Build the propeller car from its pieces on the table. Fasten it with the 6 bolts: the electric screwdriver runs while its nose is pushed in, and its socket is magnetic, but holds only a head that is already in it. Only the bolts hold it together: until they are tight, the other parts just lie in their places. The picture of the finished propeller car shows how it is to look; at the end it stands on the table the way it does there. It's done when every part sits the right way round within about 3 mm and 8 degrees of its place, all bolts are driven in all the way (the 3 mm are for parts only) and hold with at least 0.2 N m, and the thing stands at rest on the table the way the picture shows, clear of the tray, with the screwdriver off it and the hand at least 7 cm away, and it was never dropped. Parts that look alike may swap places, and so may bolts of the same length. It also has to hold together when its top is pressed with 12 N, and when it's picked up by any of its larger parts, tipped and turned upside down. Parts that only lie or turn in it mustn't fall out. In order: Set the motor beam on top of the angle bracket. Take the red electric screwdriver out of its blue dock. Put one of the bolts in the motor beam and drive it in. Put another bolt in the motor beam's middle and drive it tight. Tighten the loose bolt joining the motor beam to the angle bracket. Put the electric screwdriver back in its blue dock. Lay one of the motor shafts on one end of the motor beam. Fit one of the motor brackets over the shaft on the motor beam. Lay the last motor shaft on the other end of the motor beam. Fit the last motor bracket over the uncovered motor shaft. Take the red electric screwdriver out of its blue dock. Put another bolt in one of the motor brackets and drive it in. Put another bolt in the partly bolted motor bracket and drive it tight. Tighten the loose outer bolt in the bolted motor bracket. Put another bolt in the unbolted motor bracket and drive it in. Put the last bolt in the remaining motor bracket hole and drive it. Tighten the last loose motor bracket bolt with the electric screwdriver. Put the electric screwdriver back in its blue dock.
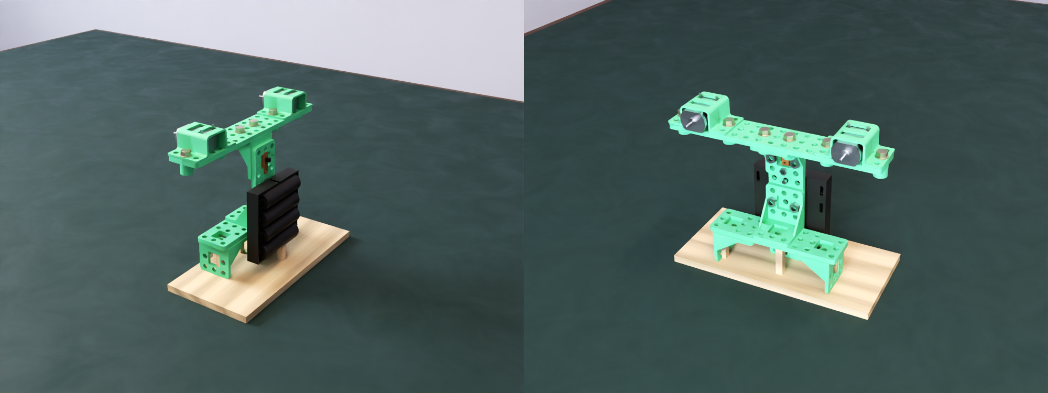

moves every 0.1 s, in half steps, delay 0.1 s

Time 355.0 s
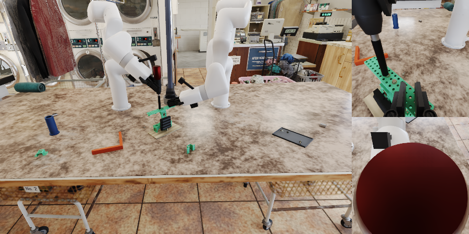C527 R478572474572568488486498401029e402494574 L493597483406533510511501599012e570492538

hold
hold
hold
hold
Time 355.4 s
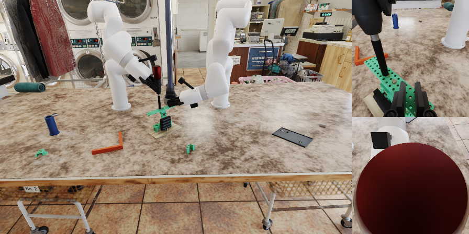C527 R478572474572568488486498401029e402494574 L493597483406533510511501599012e570492538

hold
hold
hold
hold
